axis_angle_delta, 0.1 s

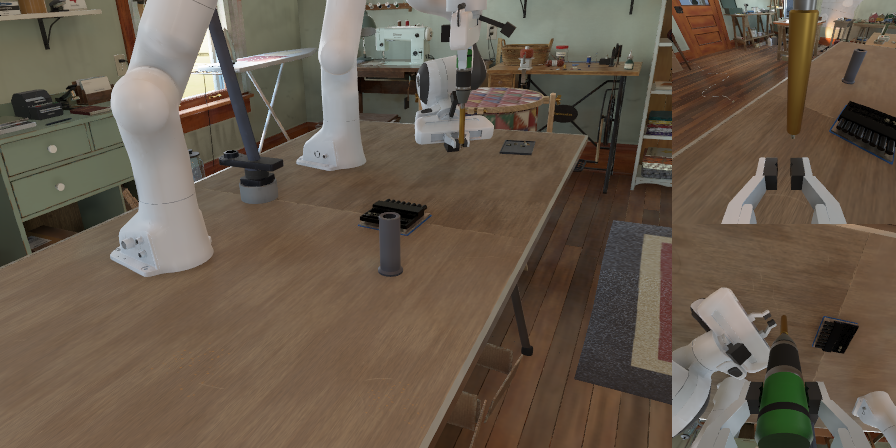R 490 194 1092, 1 0 -100, 15 -99 0, 35. L 475 229 890, 56 -79 -25, -82 -58 0, 11. Camera 875 -1063 1251, -47 79 -39, 87 49 -6

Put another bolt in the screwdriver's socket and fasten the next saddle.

right position: -1.5 -2.6 0.1; rotation: 0.74 -0.67 -0.05 0.1; gripper: 2.5
left position: 0.2 4.5 0.2; rotation: 0.97 -0.03 -0.24 4.1
